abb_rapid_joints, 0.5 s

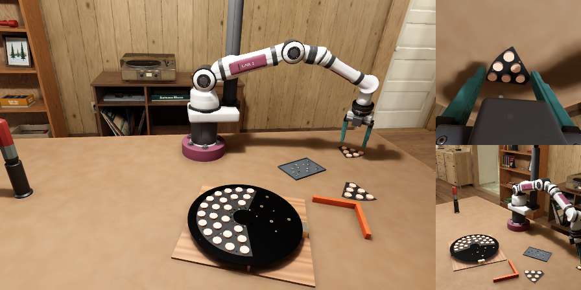R joints -76 64 51 -4 69 95, 92 574 69, -18 18 -97, -71 -70 1, 68. Camera 951 -117 520, -88 16 -46, 16 99 4
MoveAbsJ [-75.6,63.8,51.3,-3.9,69.0,94.8], vmax, fine, tool0;
g_MoveTo 68.3;

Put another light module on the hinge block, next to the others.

MoveAbsJ [-77.8,70.5,44.2,-2.6,66.9,98.5], vmax, fine, tool0;
g_MoveTo 68.4;
